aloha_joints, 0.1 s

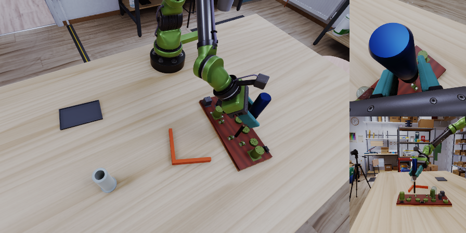R joints 10 24 -9 107 57 57 52, 504 -4 165, 54 54 -65, 70 -72 -1, 37. Camera 622 -380 588, -45 34 -83, 52 85 7
[0.182, 0.420, -0.149, 1.867, 1.000, 0.992, 0.911, 0.39]

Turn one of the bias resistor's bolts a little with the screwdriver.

[0.184, 0.416, -0.143, 1.897, 1.026, 0.979, 0.883, 0.01]
